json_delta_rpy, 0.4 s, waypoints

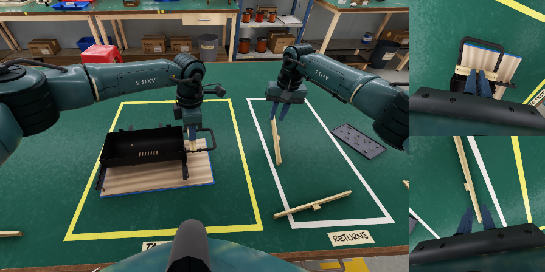R 623 -283 64, 0 1 -100, 22 98 1, 21. L 534 8 79, 0 0 -100, -100 -9 0, 7. Base. Camera 110 -5 498, 70 -4 -71, -6 -100 0

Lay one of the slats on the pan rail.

{"left": {"position": {"x": 0.1, "y": 1.1, "z": -5.1}, "grip": 0.00}, "base": {"forward": 0.0, "left": 0.1, "turn_left": 0.0}}
